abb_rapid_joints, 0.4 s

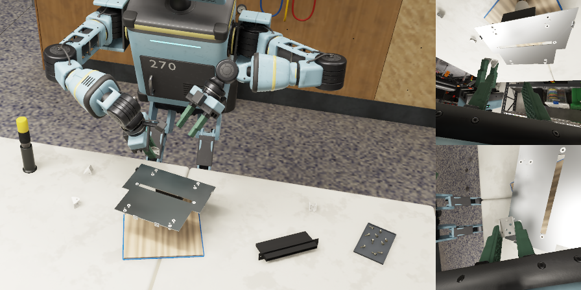R joints 113 14 -92 74 -62 84 -40, 489 8 231, -35 29 -89, 93 18 -31, 22. L joints 125 53 -96 137 -118 57 -125, 449 104 305, 54 -45 -71, 64 77 0, 48. Torso joints 444. Base. Camera 1799 350 1291, -79 -9 -60, -16 98 7
T_ROB_R: MoveAbsJ [113.2,13.8,-92.2,74.1,-62.2,84.2,-39.6], vmax, fine, tool0;
T_ROB_R: g_MoveTo 21.9;
T_ROB_L: MoveAbsJ [124.7,53.1,-96.5,136.9,-117.7,56.6,-125.1], vmax, fine, tool0;
T_ROB_L: g_MoveTo 47.7;
Set_torso [444.2];
Set_base [0.0,0.0,0.0];

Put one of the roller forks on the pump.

T_ROB_R: MoveAbsJ [113.8,12.6,-94.8,81.6,-75.1,82.3,-65.9], vmax, fine, tool0;
T_ROB_R: g_MoveTo 12.7;
T_ROB_L: MoveAbsJ [126.2,67.2,-98.6,137.8,-110.0,51.6,-140.2], vmax, fine, tool0;
